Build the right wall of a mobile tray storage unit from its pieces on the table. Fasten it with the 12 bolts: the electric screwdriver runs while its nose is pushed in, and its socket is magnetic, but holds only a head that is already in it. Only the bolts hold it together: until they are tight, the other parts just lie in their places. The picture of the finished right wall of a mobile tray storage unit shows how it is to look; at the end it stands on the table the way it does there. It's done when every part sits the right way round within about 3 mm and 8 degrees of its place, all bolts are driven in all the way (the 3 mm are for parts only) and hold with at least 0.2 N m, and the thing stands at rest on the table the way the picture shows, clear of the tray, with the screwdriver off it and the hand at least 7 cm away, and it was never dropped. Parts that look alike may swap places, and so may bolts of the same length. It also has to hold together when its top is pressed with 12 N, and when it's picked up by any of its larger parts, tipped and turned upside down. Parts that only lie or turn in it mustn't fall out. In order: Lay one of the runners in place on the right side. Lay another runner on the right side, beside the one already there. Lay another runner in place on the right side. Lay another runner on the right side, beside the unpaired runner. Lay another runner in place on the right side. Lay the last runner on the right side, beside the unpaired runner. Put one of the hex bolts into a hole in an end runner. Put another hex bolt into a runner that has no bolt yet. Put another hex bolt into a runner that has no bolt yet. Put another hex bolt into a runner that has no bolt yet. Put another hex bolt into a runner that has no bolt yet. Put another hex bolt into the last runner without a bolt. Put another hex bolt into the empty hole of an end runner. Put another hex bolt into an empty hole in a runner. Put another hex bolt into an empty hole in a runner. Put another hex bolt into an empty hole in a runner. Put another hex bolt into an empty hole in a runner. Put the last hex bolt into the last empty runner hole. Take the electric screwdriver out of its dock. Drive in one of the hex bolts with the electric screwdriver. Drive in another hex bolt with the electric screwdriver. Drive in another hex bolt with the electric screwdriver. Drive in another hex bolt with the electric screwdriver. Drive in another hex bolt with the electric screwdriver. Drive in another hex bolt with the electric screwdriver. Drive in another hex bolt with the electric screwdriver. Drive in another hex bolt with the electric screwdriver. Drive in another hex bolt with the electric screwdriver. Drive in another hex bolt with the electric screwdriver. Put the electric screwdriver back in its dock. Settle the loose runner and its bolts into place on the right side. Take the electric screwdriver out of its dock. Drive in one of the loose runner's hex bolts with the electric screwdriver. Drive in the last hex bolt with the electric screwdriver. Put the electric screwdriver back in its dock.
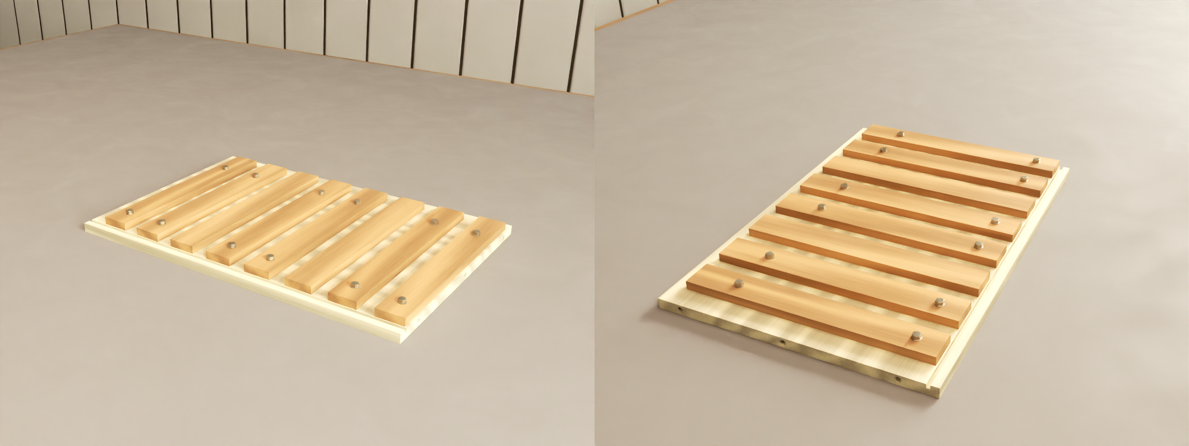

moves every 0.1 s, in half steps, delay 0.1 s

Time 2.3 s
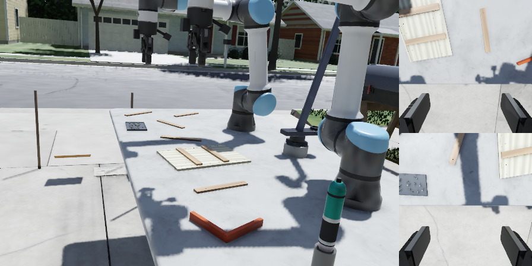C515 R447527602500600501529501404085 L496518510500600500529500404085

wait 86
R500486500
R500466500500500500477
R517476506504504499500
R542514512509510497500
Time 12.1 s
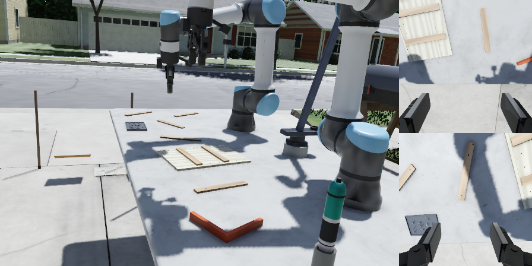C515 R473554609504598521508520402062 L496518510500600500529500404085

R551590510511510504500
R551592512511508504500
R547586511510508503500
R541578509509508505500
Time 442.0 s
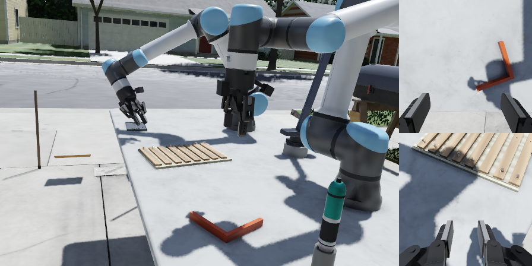C515 R443590611553577464441502419032 L523555463500600500529500404085

R481504612526504536500
R481508612526506536500
R481512610527508534500
R482516608528510532500
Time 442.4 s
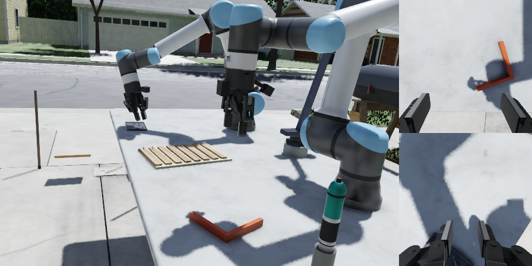C515 R439591635530593477438501422032 L523555463500600500529500404085

R481518603528510532500
R484520596526510529500
R487522578524510524500
R489528561519508519500
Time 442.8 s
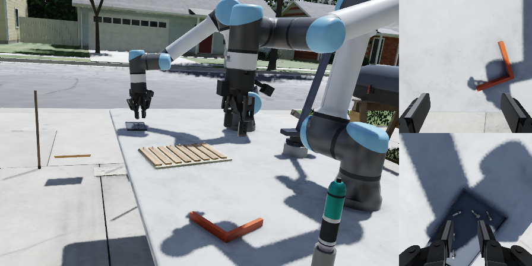C515 R435595656508599493431501427032 L523555463500600500529500404085

R493530535511504512500
R498532514504502506500
R497524501
R500516500
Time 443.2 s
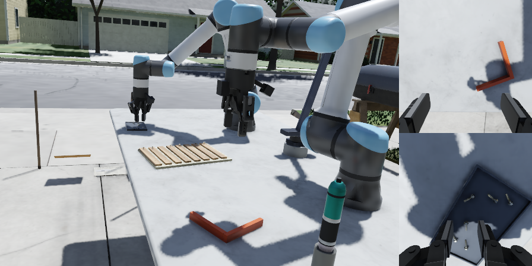C515 R434601663501600499429501430032 L523555463500600500529500404085

R500508500
hold
hold
hold
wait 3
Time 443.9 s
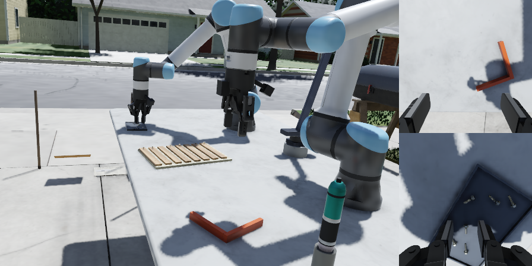C515 R434602663501600500429501430032 L523555463500600500529500404085

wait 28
R500500500500500500479
hold
R498500499502498501500
R498502499
R500506500
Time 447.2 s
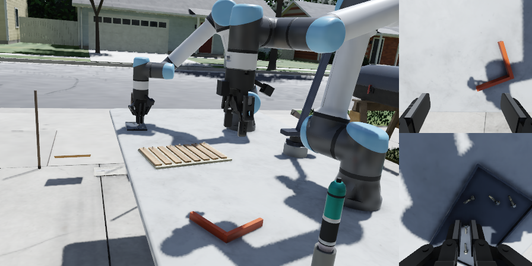C515 R434602663501600500429501429011 L523555463500600500529500404085

R500510500
R500510500
R500508500
R500506500
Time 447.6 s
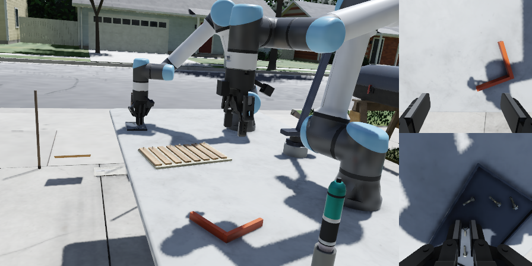C515 R434604663501600501430501429011 L523555463500600500529500404085

R500506500
R500504500
R500504500
hold
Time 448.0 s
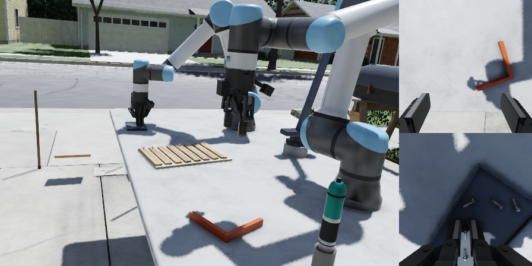C515 R434605663501600501430501429011 L523555463500600500529500404085

R500502500
R500502500500500500489
hold
hold
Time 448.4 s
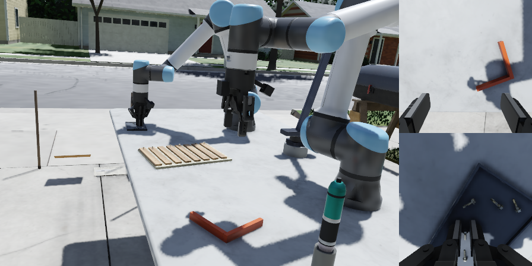C515 R434606663501600501430501429011 L523555463500600500529500404085

hold
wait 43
R500498500
R500478500
R506460494501498498500
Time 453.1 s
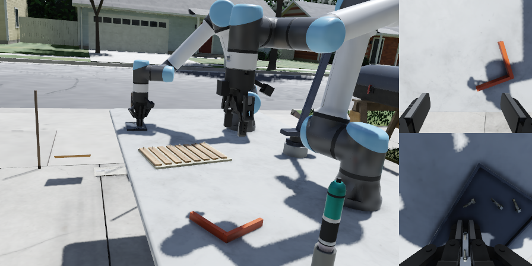C515 R434605663501600501430501429006 L523555463500600500529500404085

R527454469499486491500
R552460443498472480500
R568466427497466476500
R573472423497464472500
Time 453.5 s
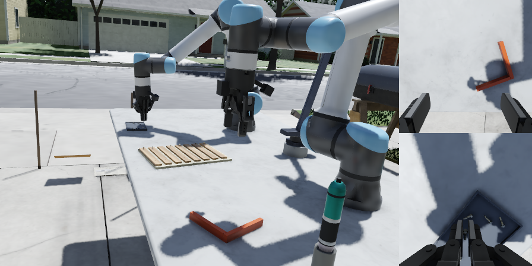C515 R442596654509600501441506420006 L523555463500600500529500404085

R575478423497462470500
R575478423497462470500
R576482420497462470500
R574486419497464470500
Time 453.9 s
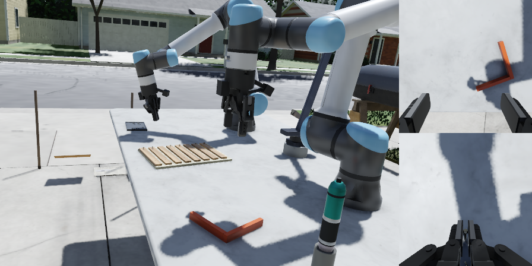C515 R458591638529596504467514407006 L523555463500600500529500404085

R576488420499464470500
R574488421499464470500
R574492419500464468500
R576496420500464468500
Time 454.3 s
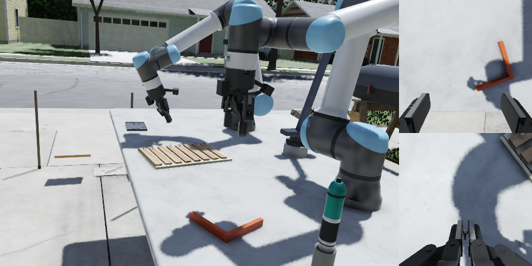C515 R474588621546588514497517402006 L523555463500600500529500404085

R576498420502466469500
R576498420502466469500
R576500420504468468500
R576502421504468468500
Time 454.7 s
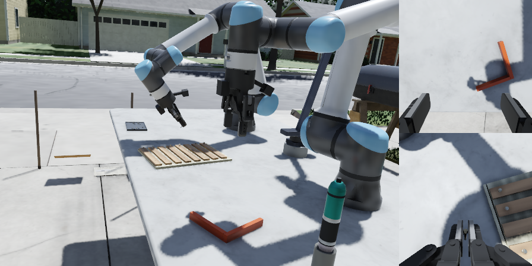C515 R490587603558576529527516405006 L523555463500600500529500404085

R573506423504468468500
R574506421505470470500
R574508421507470471500
R573510423508472469500
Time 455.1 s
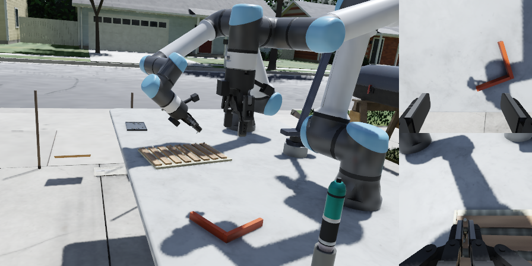C515 R506588587564561546551511415006 L523555463500600500529500404085

R572512427508474469500
R566514431509476471500
R558518439507478477500
R545522451506484481500
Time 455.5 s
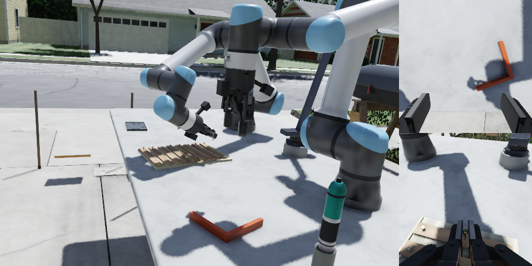C515 R520590571564545562568504427006 L523555463500600500529500404085

R528526471506490489500
R513532487504496495500
R504528495
R501520498
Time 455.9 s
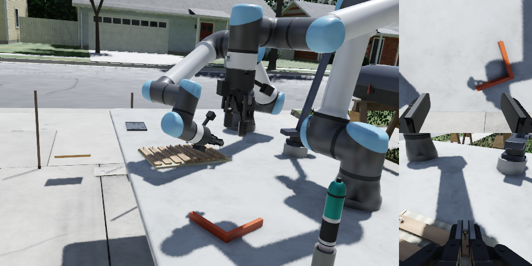C515 R525596566563538568573501432006 L523555463500600500529500404085

R500512500
R500510500
R500508500
hold
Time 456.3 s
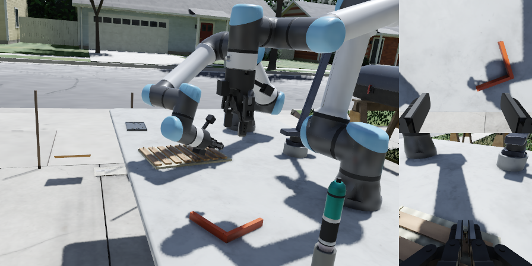C515 R525598566563538568573501432006 L523555463500600500529500404085

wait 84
R501500498
R503500497
R503500497502500501500
hold
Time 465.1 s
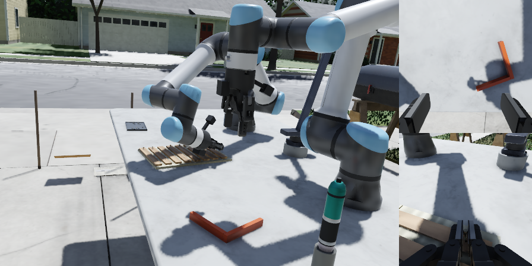C515 R525599565563538568573501432006 L523555463500600500529500404085

R500502500
R500506500
R500508500
R500506500
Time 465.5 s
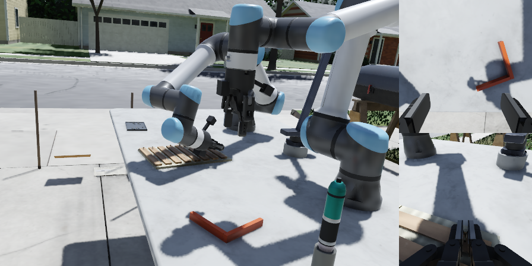C515 R526599565563538568573502432006 L523555463500600500529500404085

R500504500
R500504500
hold
R500502500
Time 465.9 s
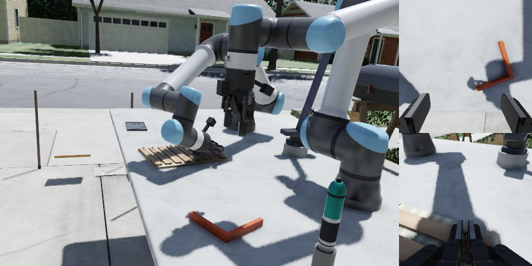C515 R526600565563538568573502432006 L523555463500600500529500404085

R500504500
hold
R500502500
R500502500
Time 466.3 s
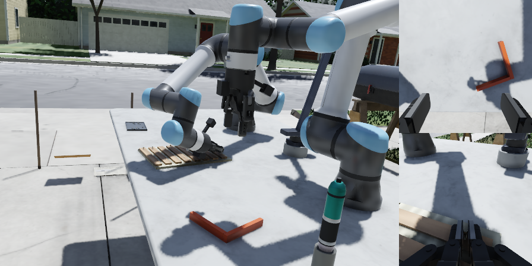C515 R526601565563538568573502432006 L523555463500600500529500404085

hold
hold
hold
hold
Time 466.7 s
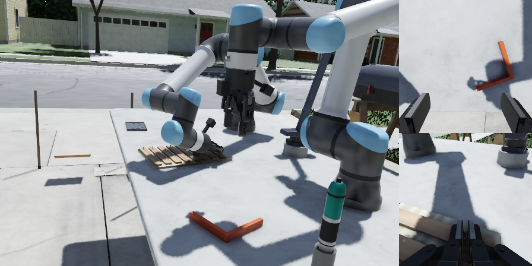C515 R526601565563538568573502432006 L523555463500600500529500404085

hold
hold
hold
hold
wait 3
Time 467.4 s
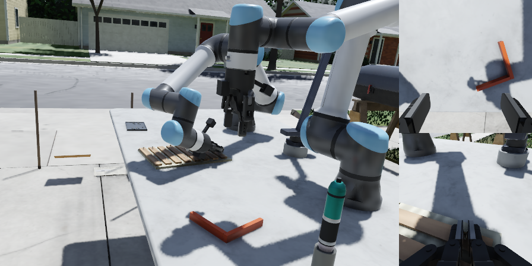C515 R526601565563538568573502432006 L523555463500600500529500404085

hold
hold
R500502500500500500515
R500502500500500500513
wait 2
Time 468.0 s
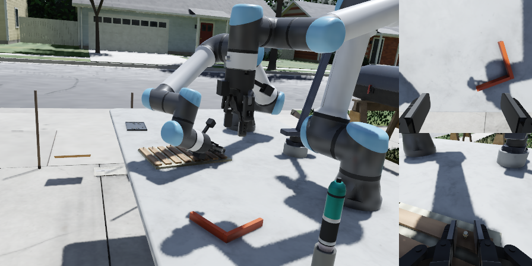C515 R526601565563538568573502432018 L523555463500600500529500404085

hold
hold
hold
hold
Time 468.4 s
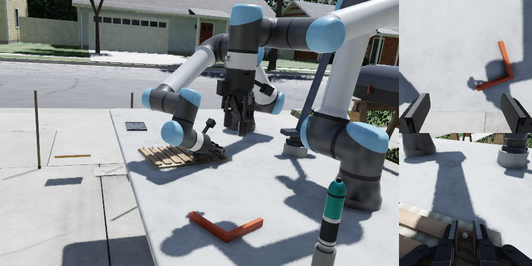C515 R526601565563538568573502432019 L523555463500600500529500404085

hold
hold
hold
hold
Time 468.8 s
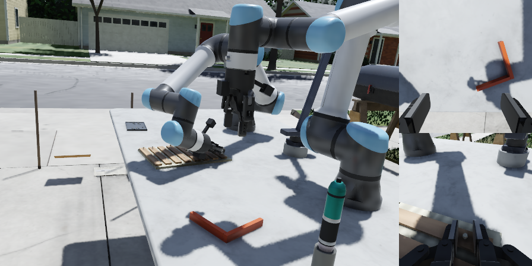C515 R526601565563538568573502432019 L523555463500600500529500404085

hold
hold
hold
hold
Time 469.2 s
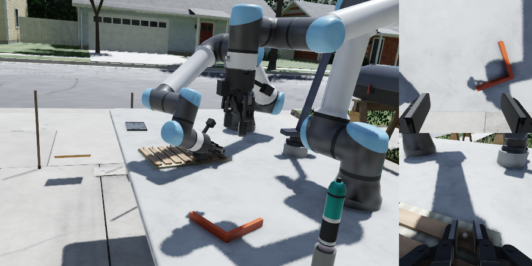C515 R526601565563538568573502432019 L523555463500600500529500404085

hold
hold
hold
hold
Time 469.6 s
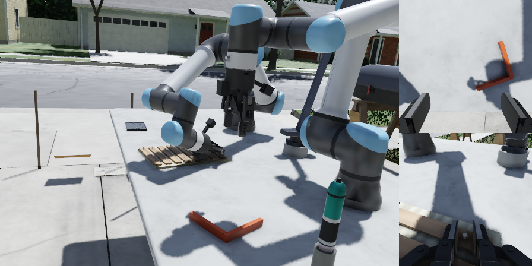C515 R526601565563538568573502432019 L523555463500600500529500404085

hold
hold
hold
hold
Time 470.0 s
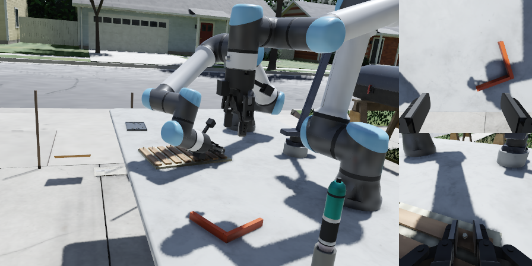C515 R526601565563538568573502432019 L523555463500600500529500404085

hold
hold
hold
hold
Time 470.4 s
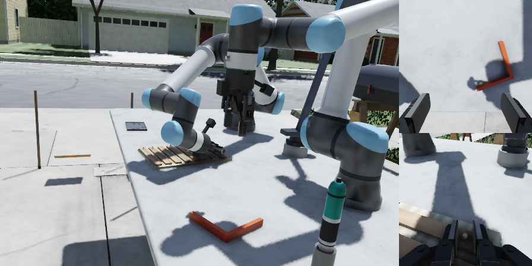C515 R526601565563538568573502432019 L523555463500600500529500404085

hold
R500490500
R500472500
R487460513490500497500
R465460537473498491500
R445468560462494488513
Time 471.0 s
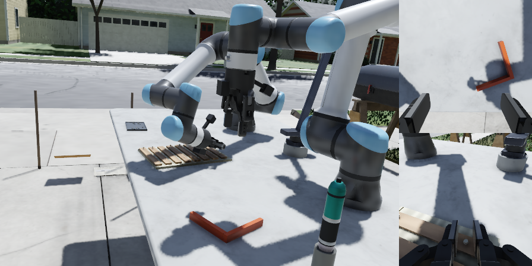C515 R525596566563539567573499432019 L523555463500600500529500404085

R434476569456492486500
R431482572452492487500
R427486575451490490500
R427488575452488493500
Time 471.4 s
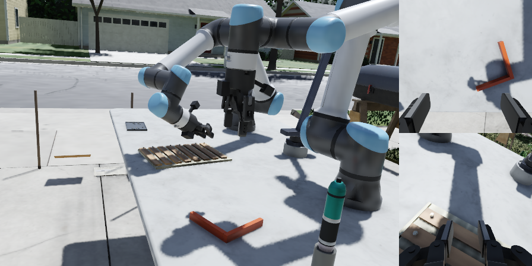C515 R512591580565552555574470440032 L523555463500600500529500404085

R428490573453486495500
R428490573456484499500
R429492572458482501500
R428494573457480503500
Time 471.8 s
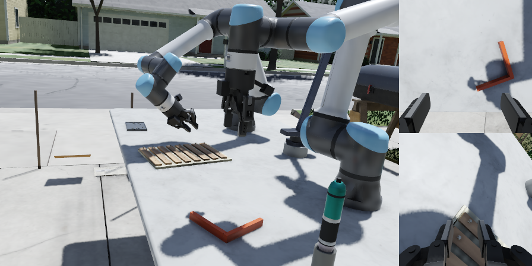C515 R496589597564566541577449462032 L523555463500600500529500404085

R427496575460478506500
R427498575462478507500
R428500573463478509500
R427502575467476512500
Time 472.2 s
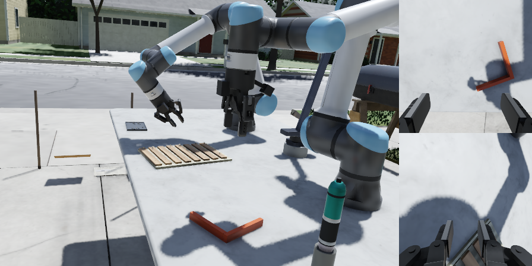C515 R480588613557577527582443491032 L523555463500600500529500404085

R430502574469474513500
R429502576470472514500
R431506577474472517500
R429508576477472518500
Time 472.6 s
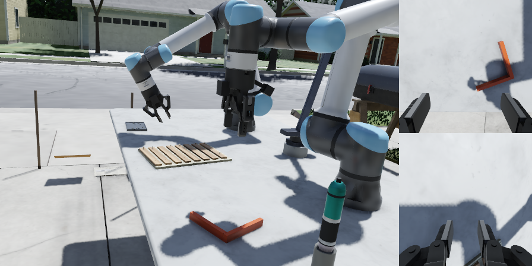C515 R465588630547587516585451520032 L523555463500600500529500404085

R430510574479472519500
R425510575481472519500
R425510575485470520500
R425512575489470522500
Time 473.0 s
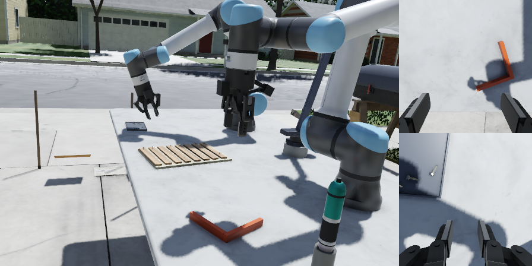C515 R449590646533594509583467545032 L523555463500600500529500404085

R425514575491470522500
R431516570494470519500
R437516566496472518500
R446520556499476516500
